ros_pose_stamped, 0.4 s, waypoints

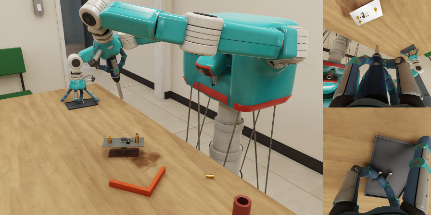R 504 -570 763, 0 0 -100, 52 85 0, 0, tips 0 -6 111, 96 0 108, 0 7 111, -92 0 112. L 487 -27 1070, -31 -41 -86, 95 -8 -30, 22, tips 0 15 120, 18 0 121, 0 -20 122, -17 0 122. Base. Camera 771 864 1315, -43 -82 -38, -89 46 1
right_pose: {position: {x: 0.5036, y: -0.5703, z: 0.7630}, orientation: {x: -0.270, y: -0.963, z: -0.001, w: 0.001}}
right_gripper: {position: 0.0001}
right_thumb: {thumb_x: 0.0000, thumb_y: -0.0063, thumb_z: 0.1111}
right_index: {index_x: 0.0964, index_y: 0.0000, index_z: 0.1085}
right_middle: {middle_x: 0.0000, middle_y: 0.0072, middle_z: 0.1114}
right_ring: {ring_x: -0.0920, ring_y: 0.0000, ring_z: 0.1122}
left_pose: {position: {x: 0.4870, y: -0.0271, z: 1.0699}, orientation: {x: 0.687, y: 0.676, z: -0.263, w: 0.041}}
left_gripper: {position: 0.0220}
left_thumb: {thumb_x: 0.0000, thumb_y: 0.0151, thumb_z: 0.1197}
left_index: {index_x: 0.0183, index_y: 0.0000, index_z: 0.1213}
left_middle: {middle_x: 0.0000, middle_y: -0.0202, middle_z: 0.1218}
left_ring: {ring_x: -0.0173, ring_y: 0.0000, ring_z: 0.1220}
base: {forward: 0.0000, left: 0.0000, turn_left: 0.000}

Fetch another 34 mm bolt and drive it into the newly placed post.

right_pose: {position: {x: 0.5031, y: -0.5707, z: 0.7616}, orientation: {x: -0.269, y: -0.963, z: -0.001, w: 0.002}}
right_gripper: {position: 0.0005}
right_thumb: {thumb_x: 0.0000, thumb_y: -0.0032, thumb_z: 0.1084}
right_index: {index_x: 0.0911, index_y: 0.0000, index_z: 0.1127}
right_middle: {middle_x: 0.0000, middle_y: 0.0019, middle_z: 0.1075}
right_ring: {ring_x: -0.0909, ring_y: 0.0000, ring_z: 0.1123}
left_pose: {position: {x: 0.4872, y: -0.0274, z: 1.0710}, orientation: {x: 0.687, y: 0.676, z: -0.263, w: 0.041}}
left_gripper: {position: 0.0073}
left_thumb: {thumb_x: 0.0010, thumb_y: -0.0099, thumb_z: 0.1007}
left_index: {index_x: -0.0197, index_y: 0.0010, index_z: 0.0882}
left_middle: {middle_x: 0.0030, middle_y: 0.0187, middle_z: 0.0898}
left_ring: {ring_x: 0.0197, ring_y: 0.0020, ring_z: 0.0920}
